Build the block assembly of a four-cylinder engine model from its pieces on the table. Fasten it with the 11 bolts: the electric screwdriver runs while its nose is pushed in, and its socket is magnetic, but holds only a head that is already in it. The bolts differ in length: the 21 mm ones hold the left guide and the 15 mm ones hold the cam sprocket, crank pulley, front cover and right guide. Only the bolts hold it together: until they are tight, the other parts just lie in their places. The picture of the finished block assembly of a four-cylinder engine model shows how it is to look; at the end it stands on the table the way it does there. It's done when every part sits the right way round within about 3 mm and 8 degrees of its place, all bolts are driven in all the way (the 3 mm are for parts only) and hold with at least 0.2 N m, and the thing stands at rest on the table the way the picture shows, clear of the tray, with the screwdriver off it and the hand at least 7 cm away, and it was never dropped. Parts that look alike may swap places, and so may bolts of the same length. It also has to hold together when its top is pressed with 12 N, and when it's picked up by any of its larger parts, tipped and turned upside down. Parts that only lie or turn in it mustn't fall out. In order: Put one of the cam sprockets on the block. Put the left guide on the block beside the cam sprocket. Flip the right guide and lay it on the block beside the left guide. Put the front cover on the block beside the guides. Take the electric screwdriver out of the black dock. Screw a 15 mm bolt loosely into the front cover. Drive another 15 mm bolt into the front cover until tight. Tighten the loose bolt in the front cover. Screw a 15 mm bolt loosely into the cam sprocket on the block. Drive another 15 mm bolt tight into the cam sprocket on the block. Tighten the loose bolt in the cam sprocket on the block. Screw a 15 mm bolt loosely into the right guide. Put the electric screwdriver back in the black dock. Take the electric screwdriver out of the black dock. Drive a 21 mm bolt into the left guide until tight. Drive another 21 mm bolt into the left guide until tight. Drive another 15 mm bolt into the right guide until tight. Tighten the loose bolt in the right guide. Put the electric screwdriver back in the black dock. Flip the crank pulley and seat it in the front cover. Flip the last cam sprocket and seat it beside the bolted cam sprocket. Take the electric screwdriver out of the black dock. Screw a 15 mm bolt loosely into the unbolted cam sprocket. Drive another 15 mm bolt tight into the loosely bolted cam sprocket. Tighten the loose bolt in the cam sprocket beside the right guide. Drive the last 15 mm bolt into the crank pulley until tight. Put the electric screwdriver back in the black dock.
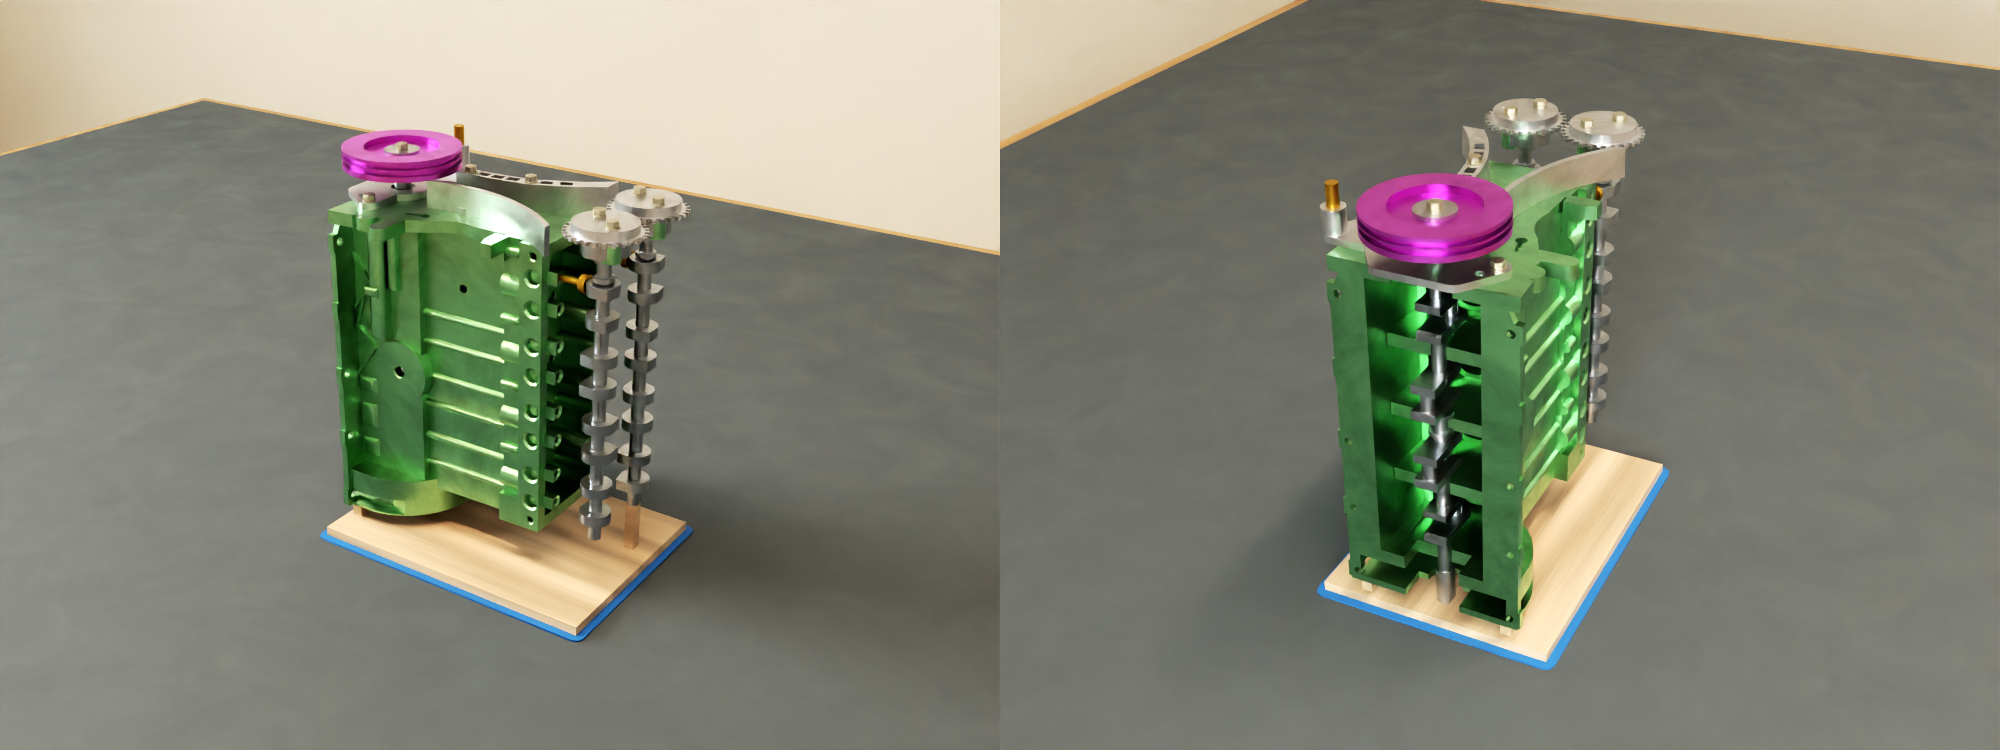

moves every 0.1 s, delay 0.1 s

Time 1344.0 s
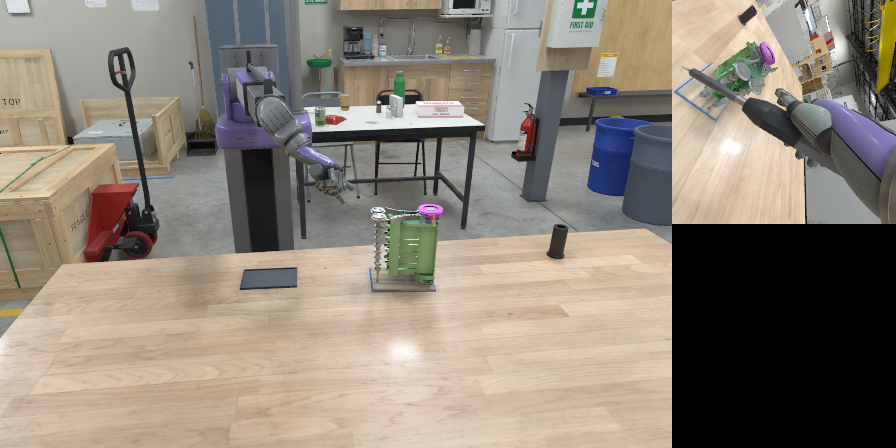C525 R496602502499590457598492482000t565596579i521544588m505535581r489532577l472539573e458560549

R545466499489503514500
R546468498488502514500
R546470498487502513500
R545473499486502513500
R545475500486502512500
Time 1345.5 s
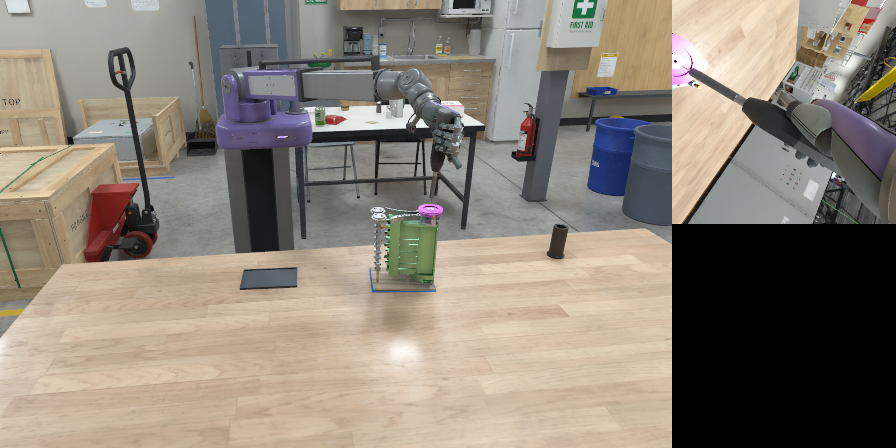C525 R555577501462543418593517466000t565596579i521544588m505535581r489532576l472539573e530549568

R498501501
hold
R499498501
hold
hold
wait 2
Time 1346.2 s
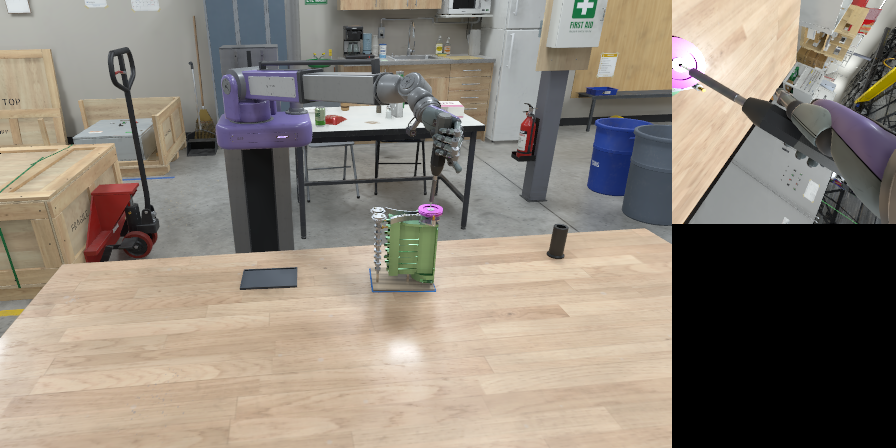C525 R555578501462543418593517467000t565596579i521544588m505535581r489532576l472539573e530550568

hold
hold
hold
hold
hold
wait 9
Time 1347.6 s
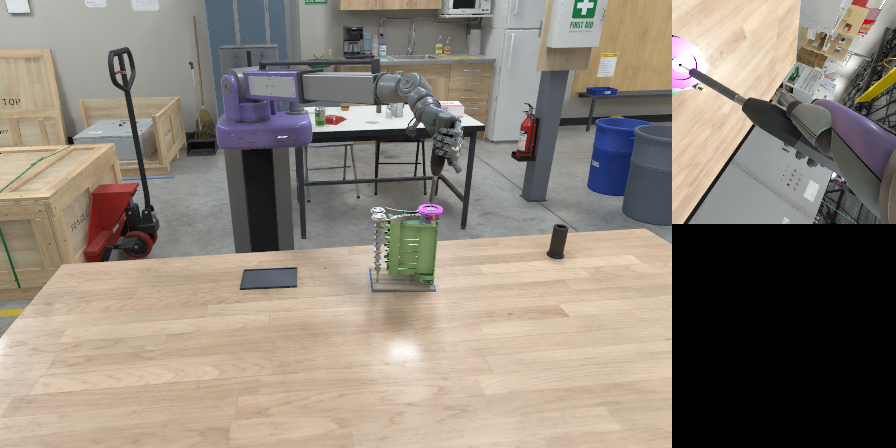C525 R555578501462543418593517467000t565596579i521544588m505535581r489532576l472539573e530549568

hold
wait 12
R499500501
R499502502
R498503502
hold
